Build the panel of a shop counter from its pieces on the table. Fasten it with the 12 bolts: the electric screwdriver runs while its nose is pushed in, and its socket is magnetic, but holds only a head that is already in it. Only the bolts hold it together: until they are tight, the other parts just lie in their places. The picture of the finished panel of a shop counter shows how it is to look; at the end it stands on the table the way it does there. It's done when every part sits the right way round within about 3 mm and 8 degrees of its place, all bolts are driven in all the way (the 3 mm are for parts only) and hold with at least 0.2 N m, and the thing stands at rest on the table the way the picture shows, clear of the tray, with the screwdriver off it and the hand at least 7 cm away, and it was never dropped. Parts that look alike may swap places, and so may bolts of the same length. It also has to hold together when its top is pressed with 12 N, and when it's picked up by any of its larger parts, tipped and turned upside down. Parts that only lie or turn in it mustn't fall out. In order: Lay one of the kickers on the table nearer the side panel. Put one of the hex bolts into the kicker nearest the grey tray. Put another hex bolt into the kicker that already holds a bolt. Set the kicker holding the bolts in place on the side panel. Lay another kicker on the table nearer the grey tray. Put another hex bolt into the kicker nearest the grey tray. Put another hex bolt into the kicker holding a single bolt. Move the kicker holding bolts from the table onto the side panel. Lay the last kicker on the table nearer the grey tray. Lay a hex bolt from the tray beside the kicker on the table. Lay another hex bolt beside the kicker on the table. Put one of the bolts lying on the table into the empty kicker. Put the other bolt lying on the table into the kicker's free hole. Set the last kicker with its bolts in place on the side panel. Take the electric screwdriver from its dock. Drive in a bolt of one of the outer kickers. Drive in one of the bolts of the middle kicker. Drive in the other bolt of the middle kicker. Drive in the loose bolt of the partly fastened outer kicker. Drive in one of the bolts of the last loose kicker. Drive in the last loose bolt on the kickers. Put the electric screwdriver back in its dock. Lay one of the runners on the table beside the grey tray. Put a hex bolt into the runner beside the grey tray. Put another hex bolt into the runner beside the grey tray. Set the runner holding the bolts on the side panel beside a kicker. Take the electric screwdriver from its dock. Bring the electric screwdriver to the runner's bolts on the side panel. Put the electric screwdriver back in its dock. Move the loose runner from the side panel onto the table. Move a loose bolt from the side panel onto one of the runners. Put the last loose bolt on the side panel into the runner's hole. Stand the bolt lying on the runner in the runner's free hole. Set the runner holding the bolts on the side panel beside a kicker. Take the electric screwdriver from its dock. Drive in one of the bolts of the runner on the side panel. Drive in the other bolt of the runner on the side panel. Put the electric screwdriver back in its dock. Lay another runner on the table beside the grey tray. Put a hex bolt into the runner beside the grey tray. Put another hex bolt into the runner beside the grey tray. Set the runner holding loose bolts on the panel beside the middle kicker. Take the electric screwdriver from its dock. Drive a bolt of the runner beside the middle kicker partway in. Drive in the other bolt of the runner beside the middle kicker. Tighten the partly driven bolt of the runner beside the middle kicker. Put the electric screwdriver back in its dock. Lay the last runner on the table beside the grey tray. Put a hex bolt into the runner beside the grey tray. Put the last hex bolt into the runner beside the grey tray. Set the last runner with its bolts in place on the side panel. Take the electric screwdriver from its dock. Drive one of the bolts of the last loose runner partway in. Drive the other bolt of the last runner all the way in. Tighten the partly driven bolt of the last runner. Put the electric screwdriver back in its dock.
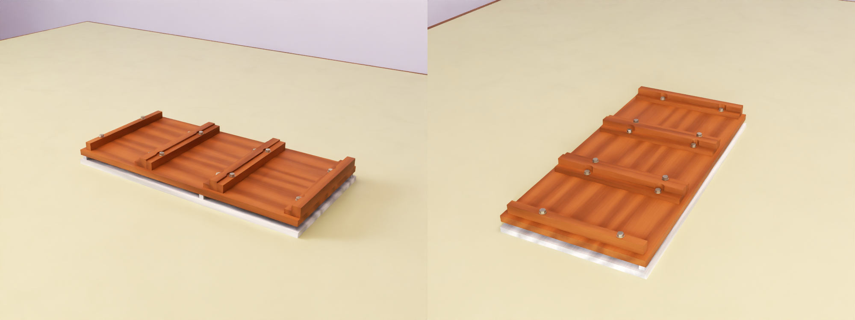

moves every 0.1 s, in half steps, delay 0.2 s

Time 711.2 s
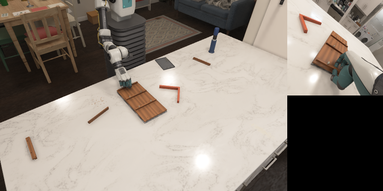C542 R471705496508599490549487414000t518536606i519554608m507545564r490542557l479541552e425675594

hold
hold
hold
hold
hold
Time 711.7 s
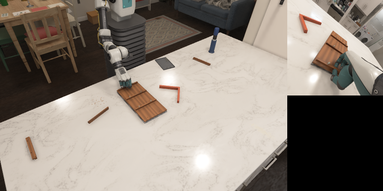C542 R471705496508599490549487414000t518536606i519554608m507545564r490542557l479541552e425675594

hold
hold
hold
Rt500503499
Rt500501499i500498499
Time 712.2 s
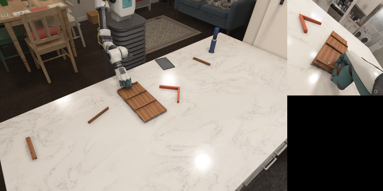C542 R471705496508599490549487414000t518536606i519554608m507545564r490542557l479541552e425675594

Rt500499500i500501500
Rt500497500i500503500
hold
hold
Rt500495501i500504500
